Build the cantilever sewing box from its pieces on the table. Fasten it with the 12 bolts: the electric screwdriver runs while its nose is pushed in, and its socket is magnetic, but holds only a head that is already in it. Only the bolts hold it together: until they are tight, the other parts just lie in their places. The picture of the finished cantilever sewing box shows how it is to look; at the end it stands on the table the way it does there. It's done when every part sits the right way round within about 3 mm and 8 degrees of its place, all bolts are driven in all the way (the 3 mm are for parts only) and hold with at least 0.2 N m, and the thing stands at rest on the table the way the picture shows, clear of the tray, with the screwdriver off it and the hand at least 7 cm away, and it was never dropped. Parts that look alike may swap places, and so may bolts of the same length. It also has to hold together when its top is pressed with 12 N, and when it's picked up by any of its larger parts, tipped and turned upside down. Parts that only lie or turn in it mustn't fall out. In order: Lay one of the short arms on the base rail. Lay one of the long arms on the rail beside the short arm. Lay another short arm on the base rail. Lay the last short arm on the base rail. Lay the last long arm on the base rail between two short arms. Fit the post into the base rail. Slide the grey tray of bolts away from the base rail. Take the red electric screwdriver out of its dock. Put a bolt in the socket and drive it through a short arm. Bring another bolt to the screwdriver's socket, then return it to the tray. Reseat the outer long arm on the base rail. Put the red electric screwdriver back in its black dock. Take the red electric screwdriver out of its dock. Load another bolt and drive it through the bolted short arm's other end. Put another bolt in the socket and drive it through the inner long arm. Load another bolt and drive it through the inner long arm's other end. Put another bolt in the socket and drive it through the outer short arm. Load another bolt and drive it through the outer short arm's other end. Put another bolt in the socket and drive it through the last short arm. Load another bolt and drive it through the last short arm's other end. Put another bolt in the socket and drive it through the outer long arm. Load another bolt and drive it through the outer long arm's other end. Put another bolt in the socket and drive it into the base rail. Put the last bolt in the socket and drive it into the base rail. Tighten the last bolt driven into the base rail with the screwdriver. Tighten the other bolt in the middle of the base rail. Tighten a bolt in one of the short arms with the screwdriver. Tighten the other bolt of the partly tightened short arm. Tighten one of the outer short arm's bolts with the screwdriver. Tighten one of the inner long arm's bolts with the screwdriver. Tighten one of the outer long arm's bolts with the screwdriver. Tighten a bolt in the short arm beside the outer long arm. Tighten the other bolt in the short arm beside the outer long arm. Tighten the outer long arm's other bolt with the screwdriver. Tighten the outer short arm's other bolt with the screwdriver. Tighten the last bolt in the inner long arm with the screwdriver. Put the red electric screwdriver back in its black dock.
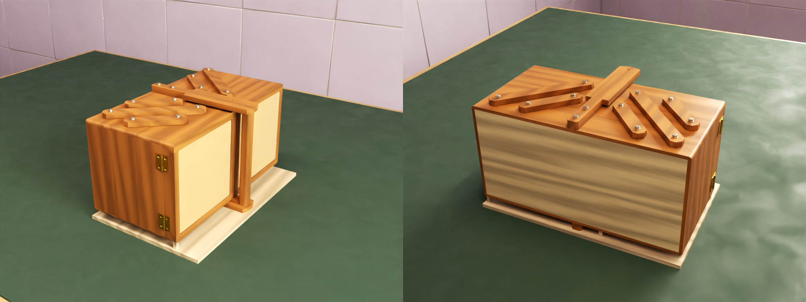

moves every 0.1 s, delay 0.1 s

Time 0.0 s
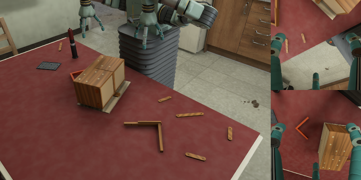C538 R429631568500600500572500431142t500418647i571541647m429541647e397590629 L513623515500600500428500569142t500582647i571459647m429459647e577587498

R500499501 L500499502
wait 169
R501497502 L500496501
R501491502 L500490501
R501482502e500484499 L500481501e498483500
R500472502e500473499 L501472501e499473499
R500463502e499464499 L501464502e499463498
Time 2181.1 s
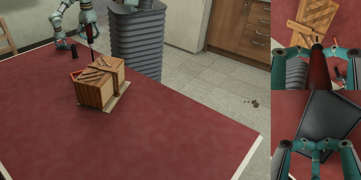C538 R348708670502599511477511403000t500492632i507504631m493503631e384613712 L439622520501600497414499448025t500523632i518491631m483492632e509575524

R503464497499499499500 L470498551497500501500
R511464488496495495500 L467500559498500501500
R519468479493491491500 L467502564498500501500
R526473469490488488500 L468502565
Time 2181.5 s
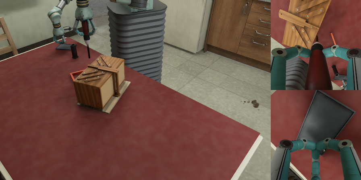C538 R348699669503599510478510403000t500492632i507504631m493503631e382606715 L431622533500600495414497448025t500523632i518491631m483492632e501573525

R531476463488486486500 L469502566
R533478459486485485500 L471502566
R535479459485484485500 L472503568501500501500
R535479459483484485500 L474503568
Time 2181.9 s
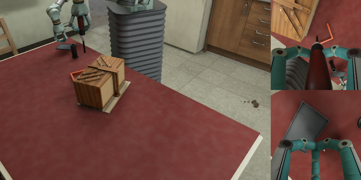C538 R356692659515599500492501400000t500492632i507504631m493503631e382604713 L422624552500600493414496448025t500523632i518491631m483492632e487572528

R535480459483484485500 L476504569502500500500
R535480460482485486500 L478504569503500499500
R535480461481486487500 L479505567503500499500
R535481460480486487500 L482507561503500499500
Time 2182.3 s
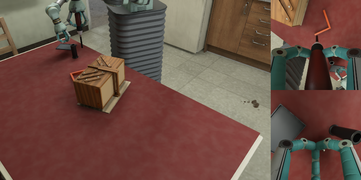C538 R367686645530594487507484402000t500492632i507504631m493503631e382605710 L414625572500600495414497448025t500523632i518491631m483492632e472572534

R535482460479487488500 L486509551
R535483459479487488500 L492511535502500500500t500484489
R535483460478488489500 L497511520
R534485459478489490500 L500507509
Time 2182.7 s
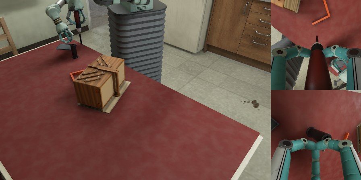C538 R377681633545586474517463409000t500492632i507504631m493503631e383609708 L409628588501600497414499448025t500523632i518491631m483492632e459574541

R533486460477490490500
R531488461476491491500
R531490463476492491500
R529492464475493492500
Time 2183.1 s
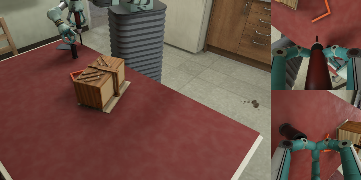C538 R387676620556573461522441422000t500492632i507504631m493503631e385615704 L409631590501600498414500448025t500523632i518491631m483492632e458576542

R529494464475494492500
R528498463474495492500
R527502463474496493500
R526505463474497494500
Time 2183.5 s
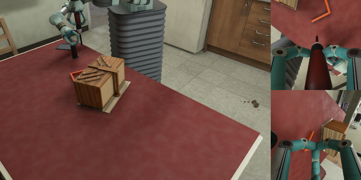C538 R395674608565556449522422441000t500492632i507504631m493503631e388624699 L409631590501600498414499448025t500523632i518491631m483492632e458576542

R526506464474499494500 L501498501
R526506465473500494500
R525506467474501495500
R522505472477502496500
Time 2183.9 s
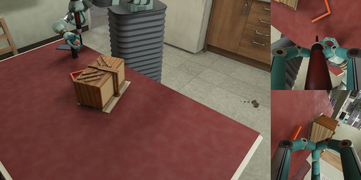C538 R403676595570534437517407468000t500492632i507504631m493503631e397638691 L409631590501600498414499448025t500523632i518491631m483492632e458576542

R518504478482502497500
R512502486
hold
Li481513484
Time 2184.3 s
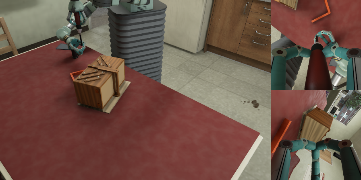C538 R408677588570521431514402485000t500492632i507504631m493503631e401643686 L409631590501600498414499448025t500523632i518491631m483492632e458576542

hold
hold
hold
hold
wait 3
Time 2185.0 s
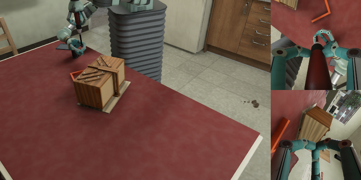C538 R408677587569519431514402486000t500492632i507504631m493503631e402643686 L409631590501600498414500448025t500523632i518491631m483492632e458576542

hold
hold
hold
hold
hold
hold
hold
hold
hold
hold
hold
hold
hold
hold
hold
hold
hold
hold
hold
hold
hold
hold
hold
hold
hold
hold
hold
hold
hold
hold
hold
hold
hold
hold
hold
hold
hold
hold
hold
hold
hold
hold
hold
hold
hold
hold
hold
hold
hold
hold
hold
hold
hold
hold
hold
hold
hold
Lm514508489
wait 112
L501498501
L501501499500501500500
L501505497500503500500
L501508495500504500500
L501509494500504500500
L501508496
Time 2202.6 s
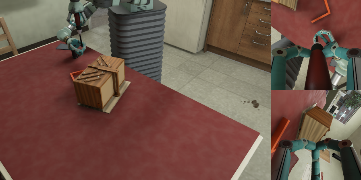C538 R408677587569519431514402486000t500492632i507504631m493503631e402643686 L409632589501600498413500450025t500523632i518491631m483492632e459577541

L500507498500502500500m514509489
hold
L500502501
hold
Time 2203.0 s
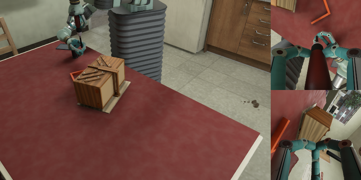C538 R408677587569519431514402486000t500492632i507504631m493503631e402643686 L409635588501600498412500452025t500523632i518491631m483492632e459579540

L501499502
hold
hold
hold
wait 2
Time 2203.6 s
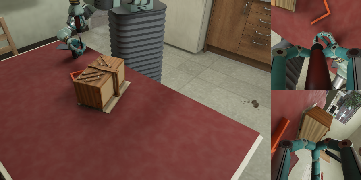C538 R408677587569519431514402486000t500492632i507504631m493503631e402643686 L409636588501600498412500453025t500523632i518491631m483492632e459579540

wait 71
L501499501
L501500500
L501501500
hold
L500500501
hold
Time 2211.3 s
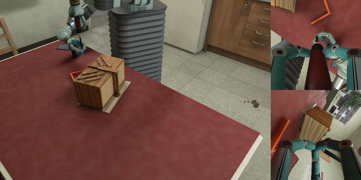C538 R408677587569519431514402486000t500492632i507504631m493503631e402643686 L409637587501600498412500453025t500523632i518491631m483492632e459580540

L501499502
L501499502
hold
L501499502
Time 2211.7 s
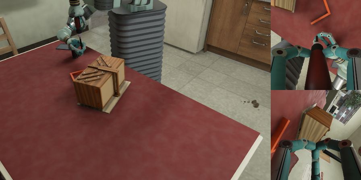C538 R408677587569519431514402486000t500492632i507503631m493503631e402643686 L409637588501600498412500453025t500523632i518491631m483492632e459580540

hold
L501499502
L501499501
hold
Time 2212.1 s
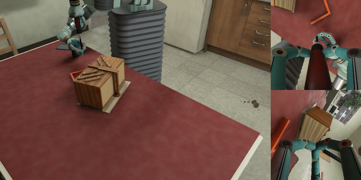C538 R408677587569519431514402486000t500492632i507503631m493503631e402643686 L409637588501600498412500453025t500523632i518491632m483492631e459580540

hold
hold
hold
hold
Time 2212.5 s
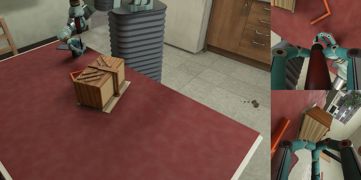C538 R408677587569519431514402486000t500492632i507503631m493503631e402643686 L409638587501600498412500453025t500523632i518491632m483492631e459580540

hold
hold
hold
hold
hold
hold
hold
hold
hold
Lm515508489
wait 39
Lm514509489
